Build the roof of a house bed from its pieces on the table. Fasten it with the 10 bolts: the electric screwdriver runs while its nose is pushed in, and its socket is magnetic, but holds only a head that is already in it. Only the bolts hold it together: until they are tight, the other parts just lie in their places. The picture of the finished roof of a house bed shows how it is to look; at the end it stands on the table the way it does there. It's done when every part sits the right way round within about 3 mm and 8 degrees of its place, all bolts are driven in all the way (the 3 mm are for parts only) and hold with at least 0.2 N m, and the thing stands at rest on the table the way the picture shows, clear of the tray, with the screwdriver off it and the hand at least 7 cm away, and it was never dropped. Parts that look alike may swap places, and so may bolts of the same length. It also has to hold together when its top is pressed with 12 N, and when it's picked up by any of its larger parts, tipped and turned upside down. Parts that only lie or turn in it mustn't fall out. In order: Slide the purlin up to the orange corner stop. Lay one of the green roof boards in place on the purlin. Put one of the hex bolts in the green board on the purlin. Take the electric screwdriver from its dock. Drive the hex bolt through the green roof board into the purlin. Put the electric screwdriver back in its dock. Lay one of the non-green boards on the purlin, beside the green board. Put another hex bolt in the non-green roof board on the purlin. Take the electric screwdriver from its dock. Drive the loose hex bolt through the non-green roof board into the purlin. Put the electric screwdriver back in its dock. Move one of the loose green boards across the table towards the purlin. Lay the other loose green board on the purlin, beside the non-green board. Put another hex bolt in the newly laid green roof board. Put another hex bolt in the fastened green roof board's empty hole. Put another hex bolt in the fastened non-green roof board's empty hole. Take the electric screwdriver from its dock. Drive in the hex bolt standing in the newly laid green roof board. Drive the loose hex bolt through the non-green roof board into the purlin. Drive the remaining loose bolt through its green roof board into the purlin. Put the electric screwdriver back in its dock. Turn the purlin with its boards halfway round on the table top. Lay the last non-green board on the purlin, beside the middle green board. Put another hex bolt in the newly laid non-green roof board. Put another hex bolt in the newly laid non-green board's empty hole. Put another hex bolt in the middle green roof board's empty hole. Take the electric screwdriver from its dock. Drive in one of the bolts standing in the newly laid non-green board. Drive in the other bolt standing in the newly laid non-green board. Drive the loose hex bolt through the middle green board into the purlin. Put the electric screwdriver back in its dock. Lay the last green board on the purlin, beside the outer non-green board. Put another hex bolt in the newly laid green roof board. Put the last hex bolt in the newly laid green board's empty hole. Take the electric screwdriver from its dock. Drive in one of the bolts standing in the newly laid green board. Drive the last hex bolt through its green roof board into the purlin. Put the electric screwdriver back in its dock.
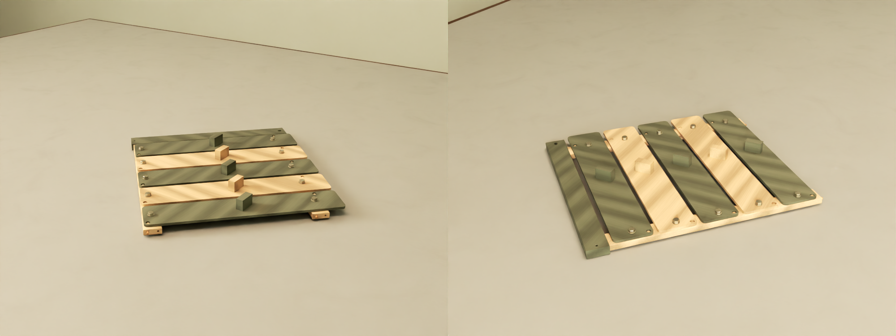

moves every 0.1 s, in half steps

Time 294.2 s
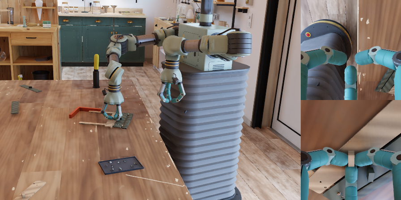C517 R459657673499600503599501515008t500487633i511507633m491506632e460574737 L524616622500600500421500439015t500515633i513492633m487492633e582545584

Rt500494500i506503500m494503500
Rt500494500m495503501
Rt500497500i503501500m496502501
Ri501500500
Rm498501500
hold
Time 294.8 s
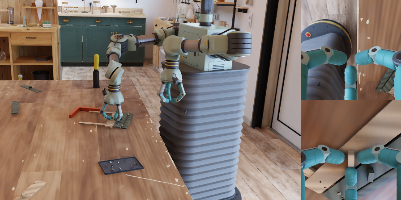C517 R459657673499600502599501515022t500481633i517509633m484509632e460574737 L524616622500600500421500439015t500515633i513492633m487492633e582545584

Rm498501501
Rm499500501
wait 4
R501496504
R500492504
R500490504m499501500
R501490502
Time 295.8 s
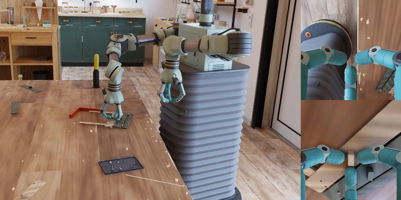C517 R459656673499600503599501515022t500481633i517509633m483510633e460573738 L524616622500600500421500439015t500515633i513492633m487492633e582545584

Rm500500499
Rm501500500
hold
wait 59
R501492504 L500498500500504500500
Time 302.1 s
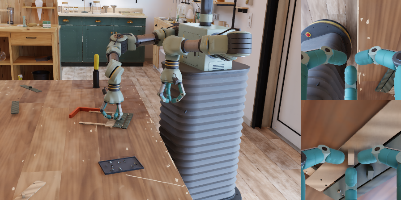C517 R459656673499600503599501515022t500481633i517509633m484510633e460573737 L524616622500600500421500439015t500515633i513492633m487492633e582545584

R501484504 L500502496500514500500
R501470508 L500510489500530500500
R503458518 L499516481500548500500
R504448537 L495524472500568500500
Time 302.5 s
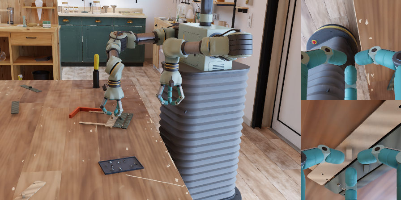C517 R459650675499600502599501515022t500481633i517509633m484510633e459570739 L524618619501600500409501458015t500515633i513492633m487492633e583546584

R504444559 L494528464498584501500
R503446578e479454571 L495530459498594501500
R503452594 L494532457498598501500e504508500
R503456604499500498500e482460595 L493532455500600500500
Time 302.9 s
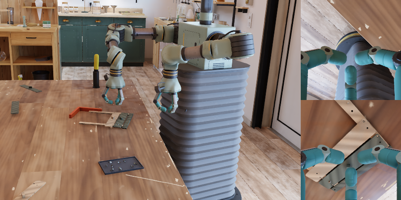C517 R460641687498600502599501515022t500481633i517509633m484510633e455561752 L522623612500600499400500510015t500515633i513492633m487492633e584547583

R505464610 L495538455500600500500e506532498
R502452609 L490528454501600502500
R506458612 L494536457500600500500
R505452610 L491528456499600503500e495520498
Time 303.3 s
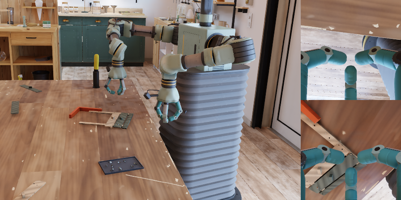C517 R461633710499600501599501515022t500481633i517509633m484510633e453556773 L521631601500600500433500574015t500515633i513492633m487492633e585551583

R505456610499500498500 L491530456498600501500
R502460609 L493532455498600501500
R502460609 L491534456498602501500e489522500
R500458610e536474608 L492536458500602500500
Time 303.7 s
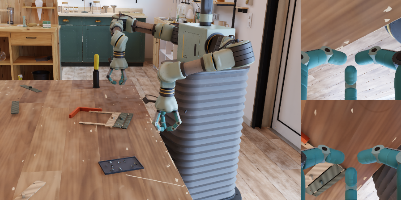C517 R461626730500600501599500515022t500481633i517509633m484510633e457551795 L519638592499600500492500600015t500515633i513492633m487492633e584554582

R502458609 L492536458500600500500
R501456601500500500500 L492526458501594502500
R502464592 L495526461500582500500
R501468573 L498520468498566501500
